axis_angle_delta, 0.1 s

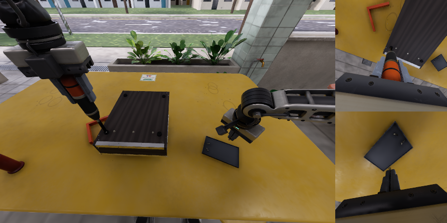R 367 -260 91, 14 -17 -98, 81 58 2, 2. L 352 221 301, 1 0 -100, 16 -99 0, 34. Base. Head 0 45. Camera 121 0 481, 71 0 -71, 0 -100 0

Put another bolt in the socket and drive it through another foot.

right position: 0.2 1.1 4.8; rotation: 0.69 0.38 -0.61 6.5; gripper: 0.0
left position: 0.3 -0.1 -0.1; rotation: -0.71 0.70 0.05 0.2; gripper: 2.4
head: 0.1 0.0
